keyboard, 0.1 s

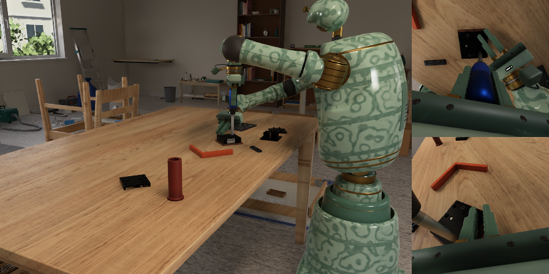R 62 385 1592, -48 47 -74, -84 1 55, 11. L 115 255 1596, -1 100 0, -6 0 100, 34. Base. Camera 427, 0 25 97, 100 0 0

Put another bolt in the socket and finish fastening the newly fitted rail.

L> a1 r7 s1 x34
